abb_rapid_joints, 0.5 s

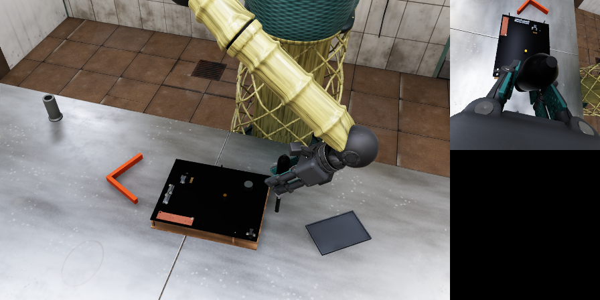R joints 102 6 54 83 104 98 -6, 734 -16 953, -16 -62 -76, -97 26 0, 29. Torso joints 738. Base. Camera 1412 -43 1762, -68 -11 -73, -15 99 0
MoveAbsJ [101.9,5.5,54.1,82.8,104.0,98.2,-6.0], vmax, fine, tool0;
g_MoveTo 29.1;
Set_torso [738.5];
Set_base [0.0,0.0,0.0];

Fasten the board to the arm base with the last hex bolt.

MoveAbsJ [108.5,15.7,49.4,96.2,91.6,92.1,-20.3], vmax, fine, tool0;
g_MoveTo 19.3;
